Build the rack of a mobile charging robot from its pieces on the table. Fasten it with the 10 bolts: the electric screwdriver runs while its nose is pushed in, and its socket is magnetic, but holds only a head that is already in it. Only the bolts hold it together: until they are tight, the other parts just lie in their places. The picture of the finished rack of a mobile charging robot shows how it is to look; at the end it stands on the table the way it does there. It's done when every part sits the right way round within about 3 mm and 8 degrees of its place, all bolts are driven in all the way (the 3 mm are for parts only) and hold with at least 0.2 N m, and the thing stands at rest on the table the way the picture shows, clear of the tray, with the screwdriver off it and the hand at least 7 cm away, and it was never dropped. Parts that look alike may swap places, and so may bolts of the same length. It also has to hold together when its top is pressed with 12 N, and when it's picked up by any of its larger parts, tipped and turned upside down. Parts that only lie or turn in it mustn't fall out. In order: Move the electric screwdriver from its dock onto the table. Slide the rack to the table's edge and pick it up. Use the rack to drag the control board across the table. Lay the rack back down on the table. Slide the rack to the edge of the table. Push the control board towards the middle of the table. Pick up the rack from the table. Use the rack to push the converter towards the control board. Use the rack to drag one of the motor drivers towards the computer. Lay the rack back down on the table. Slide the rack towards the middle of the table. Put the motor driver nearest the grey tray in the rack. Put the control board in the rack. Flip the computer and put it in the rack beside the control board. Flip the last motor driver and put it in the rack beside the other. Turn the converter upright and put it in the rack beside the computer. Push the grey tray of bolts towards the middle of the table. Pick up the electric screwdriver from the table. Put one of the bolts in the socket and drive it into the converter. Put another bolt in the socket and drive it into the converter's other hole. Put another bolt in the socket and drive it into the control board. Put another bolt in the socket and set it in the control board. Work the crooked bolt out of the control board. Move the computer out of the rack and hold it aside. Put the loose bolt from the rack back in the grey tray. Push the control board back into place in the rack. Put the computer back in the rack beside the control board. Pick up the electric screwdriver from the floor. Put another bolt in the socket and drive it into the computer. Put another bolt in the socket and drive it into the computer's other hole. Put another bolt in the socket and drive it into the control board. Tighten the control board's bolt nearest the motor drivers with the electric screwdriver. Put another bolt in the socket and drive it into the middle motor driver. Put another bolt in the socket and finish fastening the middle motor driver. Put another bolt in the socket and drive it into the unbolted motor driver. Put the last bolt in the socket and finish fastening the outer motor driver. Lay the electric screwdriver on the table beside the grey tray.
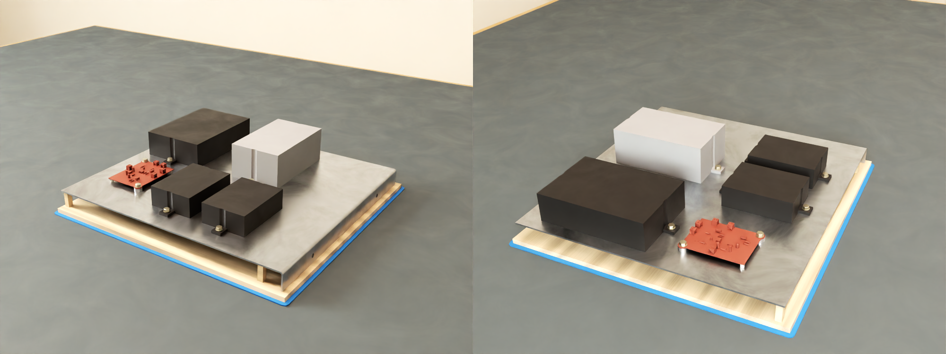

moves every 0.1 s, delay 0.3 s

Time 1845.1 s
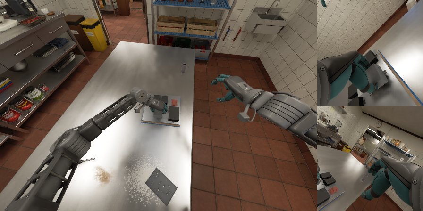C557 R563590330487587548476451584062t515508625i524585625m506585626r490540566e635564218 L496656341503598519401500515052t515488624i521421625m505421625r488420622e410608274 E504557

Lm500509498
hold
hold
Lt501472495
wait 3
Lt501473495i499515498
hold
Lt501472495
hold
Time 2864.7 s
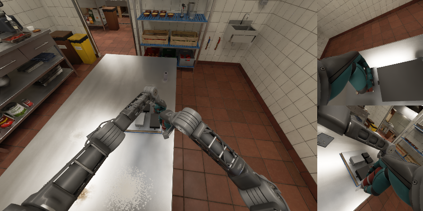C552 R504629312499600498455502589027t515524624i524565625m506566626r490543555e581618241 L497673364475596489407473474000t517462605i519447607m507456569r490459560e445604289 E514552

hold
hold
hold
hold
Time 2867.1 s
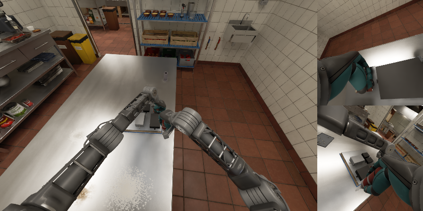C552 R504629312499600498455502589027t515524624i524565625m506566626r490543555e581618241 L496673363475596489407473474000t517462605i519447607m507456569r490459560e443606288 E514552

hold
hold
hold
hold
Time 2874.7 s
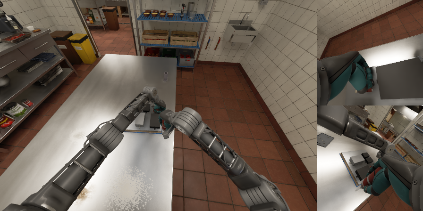C552 R504629312499600498455502589027t515524624i524565625m506566626r490543555e581618241 L496673363475596489407473474000t518462606i519447608m507456569r490459560e443606288 E514552

hold
hold
L500500501
hold
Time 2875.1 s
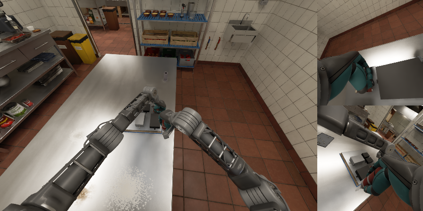C552 R504629312499600498455502589027t515524624i524565625m506566626r490543555e581618241 L496673363475596489407473474000t518462606i519447608m507456569r490459560e443606288 E514552

hold
hold
hold
hold
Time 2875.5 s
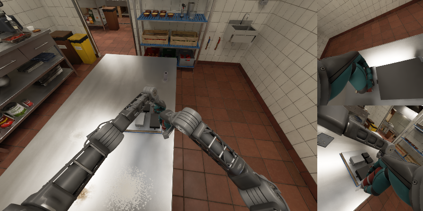C552 R504629312499600498455502589027t515524624i524565625m506566626r490543555e581618241 L496673363475596489407473474000t518462606i519447608m507456569r490459560e443606288 E514552

hold
hold
hold
hold
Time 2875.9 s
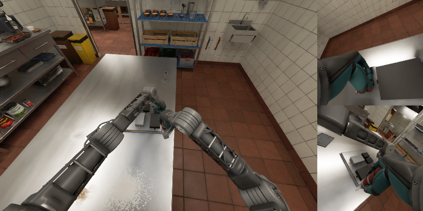C552 R504629312499600498455502589027t515524624i524565625m506566626r490543555e581618241 L496673363475596489407473474000t518462606i519447608m507456569r490459560e443606288 E514552

hold
L500501501
Lt500498499i500502499
hold
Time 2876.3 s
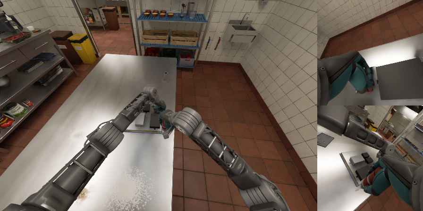C552 R504629312499600498455502589027t515524624i524565625m506566626r490543555e581618241 L496673363475596489407473474000t518462606i519447608m507456569r490459560e443606288 E514552

hold
L499500501
hold
hold
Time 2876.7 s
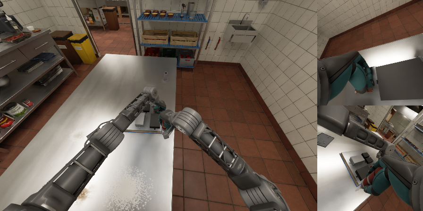C552 R504629312499600498455502589027t515524624i524565625m506566626r490543555e581618241 L496673363475596489407473474000t518462606i519447608m507456569r490459560e444605288 E514552

hold
hold
Ri498486495
hold
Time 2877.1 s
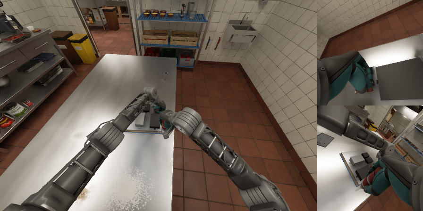C552 R504629312499600498455502589027t515524624i524565625m506566626r490543555e581618241 L496673363475596489407473474000t518462606i519447608m507456569r490459560e444605288 E514552

hold
hold
hold
L499501501
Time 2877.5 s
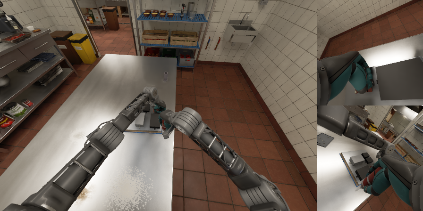C552 R504629312499600498455502589027t516524624i524565625m506566626r490543555e581618241 L496673363475596489407473474000t518462606i519447608m507456569r490459560e444605288 E514552

hold
hold
hold
hold
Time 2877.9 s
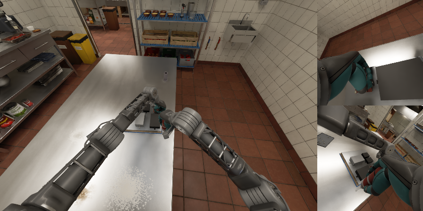C552 R504629312499600498455502589027t516524624i524565625m506566626r490543555e581618241 L496674363475596489407473474000t518462606i519447608m507456569r490459560e444605288 E514552

hold
hold
hold
hold
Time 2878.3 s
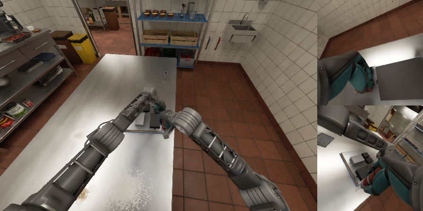C552 R504629312499600498455502589027t516524624i524565625m506566626r490543555e581618241 L496674363475596489407473474000t518462606i519447608m507456569r490459560e444605288 E514552

Lt500498500
hold
hold
hold
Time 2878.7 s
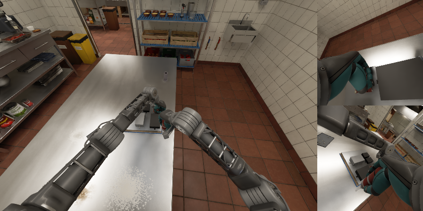C552 R504629312499600498455502589027t516524624i524565625m506566626r490543555e581618241 L496674363475596489407473474000t518462605i519447608m507456569r490459560e444605288 E514552

hold
hold
hold
hold
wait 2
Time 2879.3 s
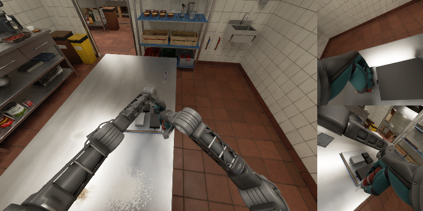C552 R504629312499600498455502589027t516524624i524565625m506566626r490543555e581618241 L496673363475596489407473474000t518462606i519447608m507456569r490459560e444605288 E514552

hold
hold
hold
hold
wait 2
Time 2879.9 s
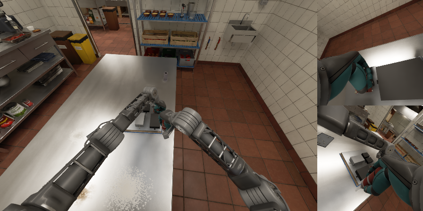C552 R504629312499600498455502589027t516524624i524565625m506566626r490543555e581618241 L496673363475596489407473474000t518462606i519447608m507456569r490459560e444605288 E514552

hold
hold
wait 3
Rt504531489
Ri497485495
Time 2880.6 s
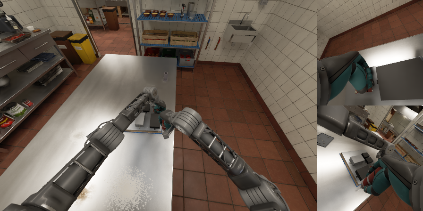C552 R504629312499600498455502589027t516524624i524565625m506566626r490543555e581618241 L496673363475596489407473474000t518462606i519447608m507456569r490459560e444605288 E514552

hold
Rt503531489
hold
Rt502531489
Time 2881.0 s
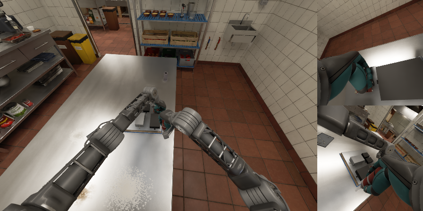C552 R504629312499600498455502589027t516524624i524565625m506566626r490543555e581618241 L496673363475596489407473474000t518462606i519447608m507456569r490459560e444605288 E514552

hold
hold
hold
hold
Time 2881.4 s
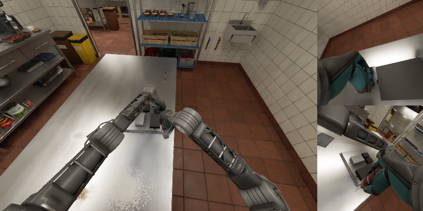C552 R504629312499600498455502589027t516524624i524565625m506566626r490543555e581618241 L496673363475596489407473474000t518462606i519447608m507456569r490459560e444605288 E514552

hold
hold
hold
hold
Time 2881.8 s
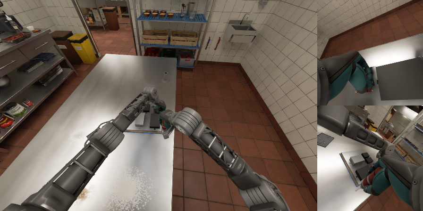C552 R504629312499600498455502589027t516524624i524565625m506566626r490543555e581618241 L496673363475596489407473474000t518462606i519447608m507456569r490459560e444605288 E514552

Rt502531489 Lt500499500
hold
hold
hold
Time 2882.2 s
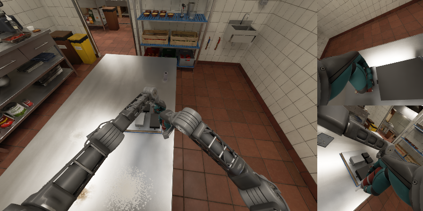C552 R504629312499600498455502589027t516524624i524565625m506566626r490543555e581618241 L496673363475596489407473474000t518462606i519447608m507456569r490459560e444605288 E514552

hold
hold
hold
Rt501531489
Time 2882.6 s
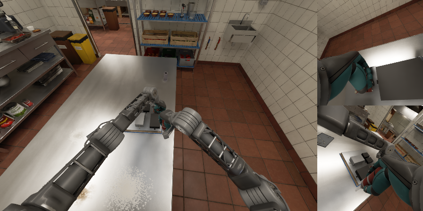C552 R504629312499600498455502589027t516524624i524565625m506566626r490543555e581618241 L496673363475596489407473474000t518462606i519447608m507456569r490459560e444605288 E514552

hold
hold
Ri498486495 Li501503498
hold
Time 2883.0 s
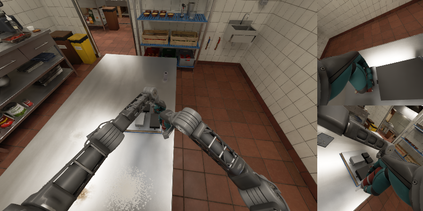C552 R504629312499600498455502589027t516524624i524565625m506566626r490543555e581618241 L496673363475596489407473474000t518462606i519447608m507456569r490459560e444605288 E514552

hold
Rt503531489
hold
hold
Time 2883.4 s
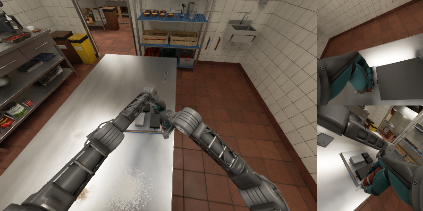C552 R504629312499600498455502589027t515524624i524565625m506566626r490543555e581618241 L496673363475596489407473474000t518462606i519447608m507456569r490459560e444605288 E514552

hold
hold
hold
hold
hold
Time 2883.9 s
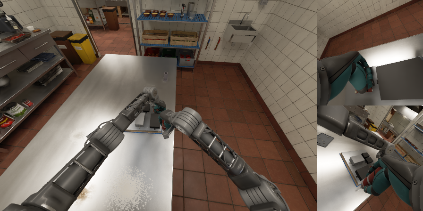C552 R504629312499600498455502589027t515524624i524565625m506566626r490543555e581618241 L496673363475596489407473474000t518462606i519447608m507456569r490459560e444605288 E514552

hold
hold
hold
hold
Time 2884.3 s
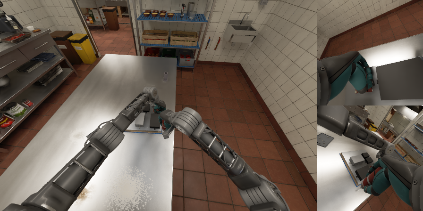C552 R504629312499600498455502589027t515524624i524565625m506566626r490543555e581618241 L496673363475596489407473474000t518462606i519447608m507456569r490459560e444605288 E514552

hold
hold
hold
hold
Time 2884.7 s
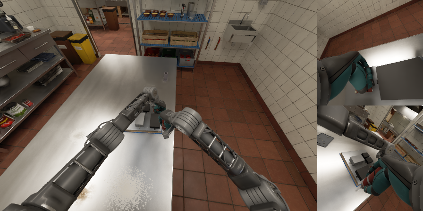C552 R504629312499600498455502589027t515524624i524565625m506566626r490543555e581618241 L496673363475596489407473474000t518462606i519447608m507456569r490459560e444605288 E514552

hold
hold
hold
hold
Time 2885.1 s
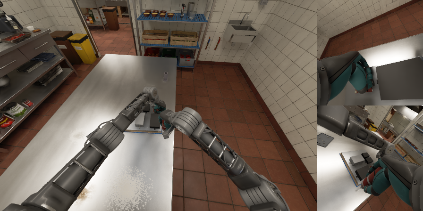C552 R504629312499600498455502589027t515524624i524565625m506566626r490543555e581618241 L496673363475596489407473474000t518462606i519447608m507456569r490459560e444605288 E514552

hold
hold
hold
hold
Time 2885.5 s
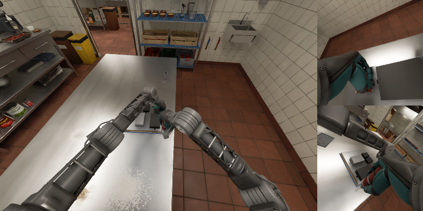C552 R504629312499600498455502589027t515524624i524565625m506566626r490543555e581618241 L496673363475596489407473474000t518462606i519447608m507456569r490459560e444605288 E514552

hold
hold
hold
hold
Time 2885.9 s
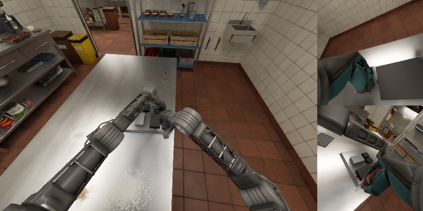C552 R504629312499600498455502589027t515524624i524565625m506566626r490543555e581618241 L496673363475596489407473474000t518462606i519447608m507456569r490459560e444605288 E514552

hold
hold
hold
Rt504531489
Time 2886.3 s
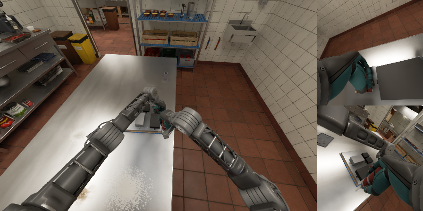C552 R504629312499600498455502589027t515524624i524565625m506566626r490543555e581618241 L496674363475596489407473474000t518462606i519447608m507456569r490459560e444605288 E514552

hold
hold
Ri497485495
Rt502531489
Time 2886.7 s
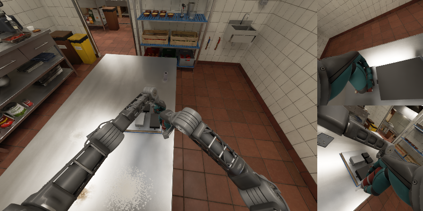C552 R504629312499600498455502589027t516524624i524565625m506566626r490543555e581618241 L496674363475596489407473474000t518462606i519447608m507456569r490459560e444605288 E514552

hold
hold
hold
hold
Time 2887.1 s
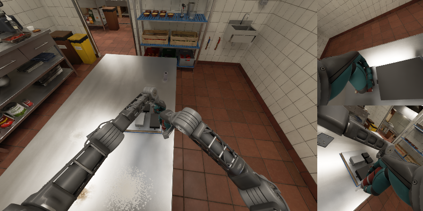C552 R504629312499600498455502589027t516524624i524565625m506566626r490543555e581618241 L496674363475596489407473474000t518462606i519447608m507456569r490459560e444605288 E514552

hold
hold
hold
hold
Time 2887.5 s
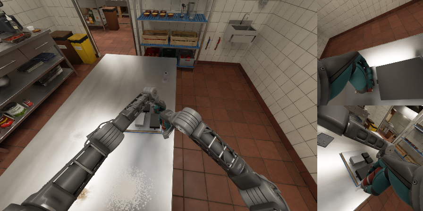C552 R504629312499600498455502589027t516524624i524565625m506566626r490543555e581618241 L496674363475596489407473474000t518462606i519447608m507456569r490459560e444605288 E514552

hold
hold
hold
hold
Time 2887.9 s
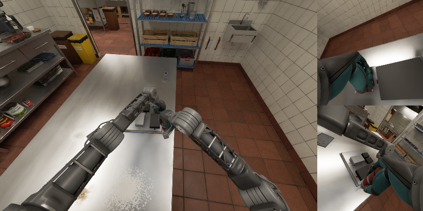C552 R504629312499600498455502589027t516524624i524565625m506566626r490543555e581618241 L496674363475596489407473474000t518462606i519447608m507456569r490459560e444605288 E514552

hold
Rt501531488
hold
Rt501531489
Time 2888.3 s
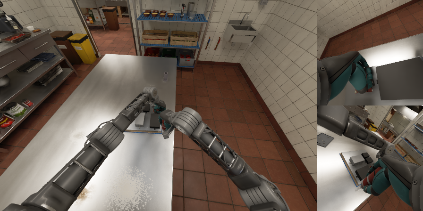C552 R504629312499600498455502589027t516524624i524565625m506566626r490543555e581618241 L496674363475596489407473474000t518462606i519447608m507456569r490459560e444605288 E514552

Rt502531489i498486495
hold
hold
hold
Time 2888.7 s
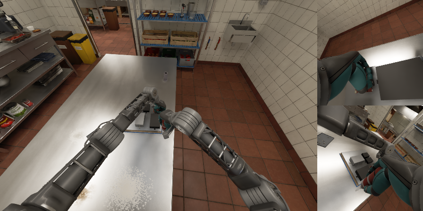C552 R504629312499600498455502589027t515524624i524565625m506566626r490543555e581618241 L496674363475596489407473474000t518462606i519447608m507456569r490459560e444605288 E514552

hold
hold
hold
hold
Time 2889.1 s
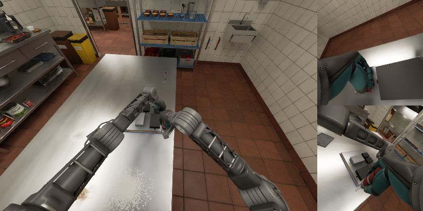C552 R504629312499600498455502589027t515524624i524565625m506566626r490543555e581618241 L496674363475596489407473474000t518462606i519447608m507456569r490459560e444605288 E514552

hold
hold
hold
hold
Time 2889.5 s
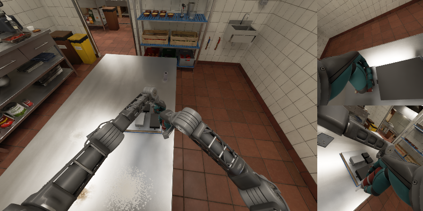C552 R504629312499600498455502589027t515524624i524565625m506566626r490543555e581618241 L496674363475596489407473474000t518462606i519447608m507456569r490459560e444605288 E514552

hold
hold
hold
Rt503531489
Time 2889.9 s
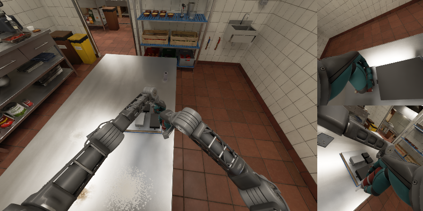C552 R504629312499600498455502589027t515524624i524565625m506566626r490543555e581618241 L496674363475596489407473474000t518462606i519447608m507456569r490459560e444605288 E514552

hold
hold
hold
hold
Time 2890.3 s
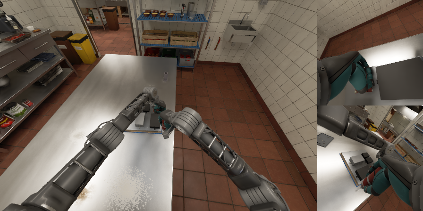C552 R504629312499600498455502589027t515524624i524565625m506566626r490543555e581618241 L496674363475596489407473474000t518462606i519447608m507456569r490459560e444605288 E514552

hold
hold
Lt501499500
hold
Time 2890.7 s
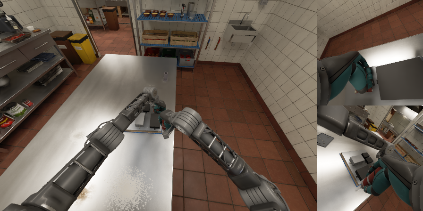C552 R504629312499600498455502589027t516524624i524565625m506566626r490543555e581618241 L496674363475596489407473474000t518462606i519447608m507456569r490459560e444605288 E514552

hold
hold
hold
Lt500499500
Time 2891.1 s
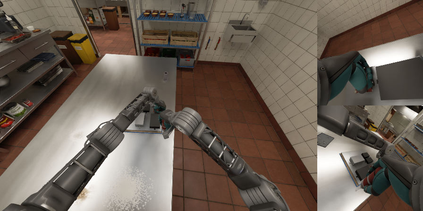C552 R504629312499600498455502589027t516524624i524565625m506566626r490543555e581618241 L496674363475596489407473474000t518462606i519447608m507456569r490459560e444605288 E514552

hold
hold
hold
L500500501
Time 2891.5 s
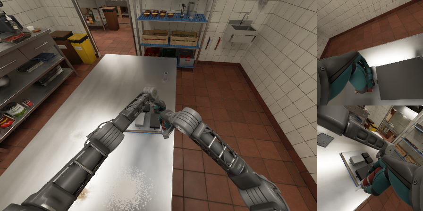C552 R504629312499600498455502589027t516524624i524565625m506566626r490543555e581618241 L496674363475596489407473474000t518462606i519447608m507456569r490459560e444605288 E514552

L500498501
L500498501502500499500
L500498501504500495500
L500500500505500493500
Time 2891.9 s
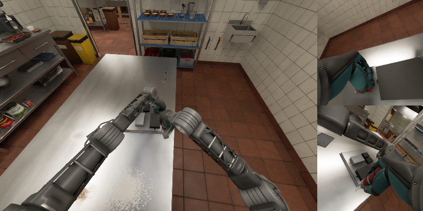C552 R504629312499600498455502589027t516524624i524565625m506566626r490543555e581618241 L496674364475596489407473474000t518462606i519447608m507456569r490459560e444605288 E514552

L499500500505500492500
L500499500504500494500
hold
L500500501501500499500
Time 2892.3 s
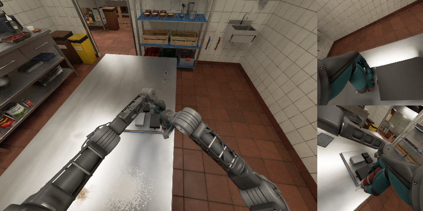C552 R504629312499600498455502589027t516524624i524565625m506566626r490543555e581618241 L497673364481598494406480473000t519462606i520447608m507456569r490459560e439610287 E514552

hold
hold
hold
hold
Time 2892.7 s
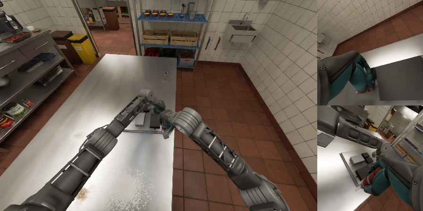C552 R504629312499600498455502589027t516524624i524565625m506566626r490543555e581618241 L497673364485599497405485473000t518462606i520447608m507456569r490459560e435614286 E514552

hold
hold
hold
hold
